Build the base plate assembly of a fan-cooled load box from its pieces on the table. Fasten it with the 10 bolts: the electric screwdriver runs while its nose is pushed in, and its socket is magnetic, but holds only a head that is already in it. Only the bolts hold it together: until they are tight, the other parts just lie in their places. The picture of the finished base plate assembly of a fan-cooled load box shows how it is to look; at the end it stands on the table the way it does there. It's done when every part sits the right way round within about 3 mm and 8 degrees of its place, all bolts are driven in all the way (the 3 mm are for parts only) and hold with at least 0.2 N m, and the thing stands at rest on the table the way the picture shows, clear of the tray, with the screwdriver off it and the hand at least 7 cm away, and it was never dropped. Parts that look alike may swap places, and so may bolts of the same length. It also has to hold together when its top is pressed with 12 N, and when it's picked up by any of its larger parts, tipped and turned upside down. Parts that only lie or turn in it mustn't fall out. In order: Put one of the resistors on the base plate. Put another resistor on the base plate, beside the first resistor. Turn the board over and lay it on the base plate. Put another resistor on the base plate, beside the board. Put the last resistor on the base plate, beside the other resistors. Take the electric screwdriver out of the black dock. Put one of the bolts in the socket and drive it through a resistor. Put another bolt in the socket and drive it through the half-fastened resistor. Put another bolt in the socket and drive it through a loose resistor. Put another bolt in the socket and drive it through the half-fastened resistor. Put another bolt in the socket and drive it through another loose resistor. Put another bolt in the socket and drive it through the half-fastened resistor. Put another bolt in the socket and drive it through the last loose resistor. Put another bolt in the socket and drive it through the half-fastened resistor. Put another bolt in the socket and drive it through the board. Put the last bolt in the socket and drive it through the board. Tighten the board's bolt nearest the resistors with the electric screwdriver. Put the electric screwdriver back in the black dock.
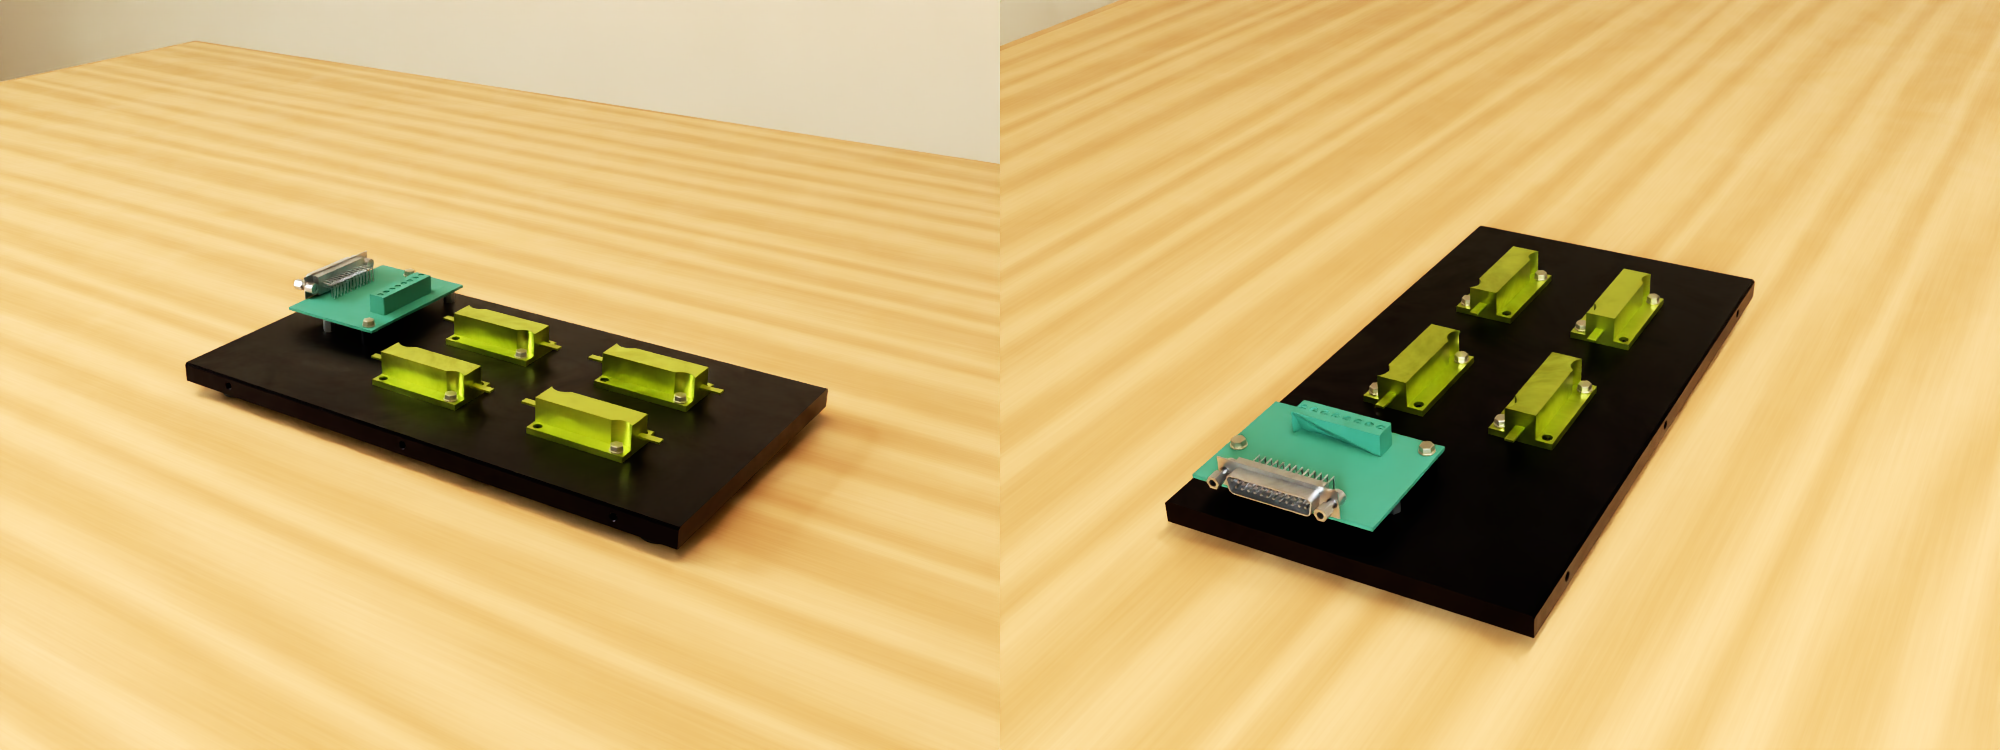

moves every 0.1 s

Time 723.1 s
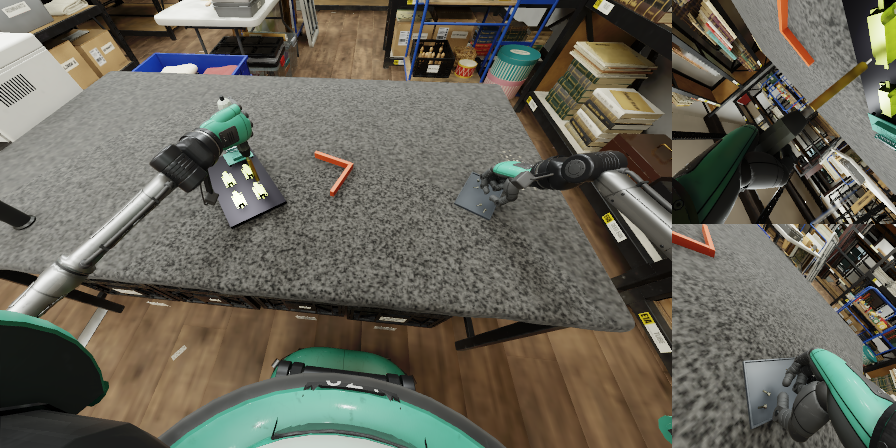C557 R599620346500600500478500597001t518535606i518559608m506544574r490540566l478539559e616567239 L437577374458505591410490459000t534436603i520460566m506462566r491466562l478467559e393578249

R500500500 L501502500
Li501492492r498493493
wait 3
Lm500493493l500494489
Lr500493493
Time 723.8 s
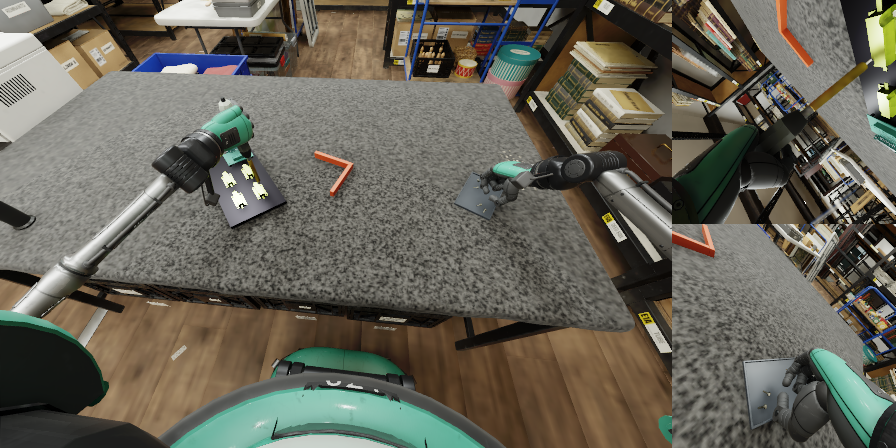C557 R599620346500600500478500597001t518535606i518559608m506544574r490540566l478539559e616567239 L437578374458505591410490459000t534436603i520460566m505462566r490466562l478468559e393578249

hold
hold
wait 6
L500501500m500493493r499493492
L500502501l501493489
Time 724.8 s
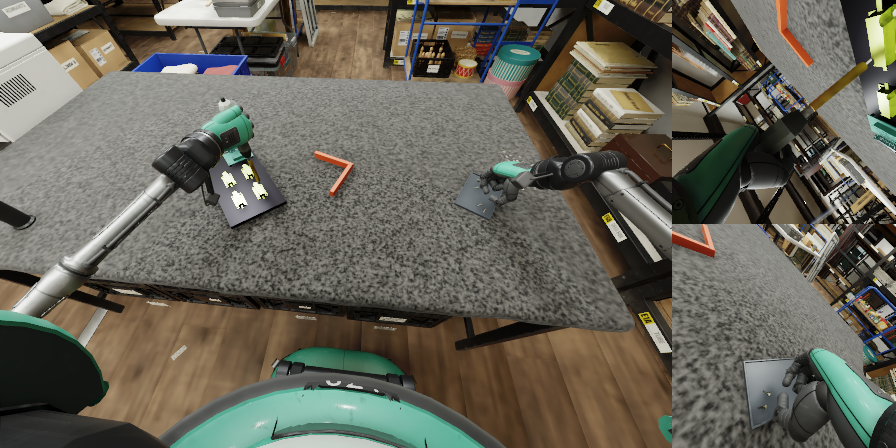C557 R599620346500600500478500597001t518535606i518559608m506544574r490540566l478539559e616567239 L437578374458505591410490459000t534436603i520460566m505462566r491466562l478468559e393578249

L500503500
L500502500
L500502500i502492492
L500502500
